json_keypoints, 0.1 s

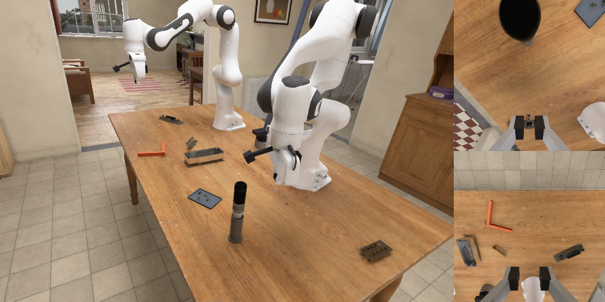R 600 -329 329, 0 0 -100, 0 -100 0, 24. L 409 564 232, 1 0 -100, -42 -91 -1, 12. Camera 879 1028 630, -47 -76 -45, -87 50 6
{"right": {"points": [600.1, -329.1, 449.1, 600.0, -307.3, 329.1, 599.9, -351.5, 329.2]}, "left": {"points": [408.5, 563.3, 351.8, 402.6, 549.2, 231.7, 416.3, 578.5, 231.9]}}

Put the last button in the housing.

{"right": {"points": [600.0, -329.1, 449.1, 600.0, -307.3, 329.1, 599.8, -351.5, 329.2]}, "left": {"points": [425.3, 513.8, 367.8, 421.5, 505.5, 247.7, 431.0, 523.1, 247.9]}}
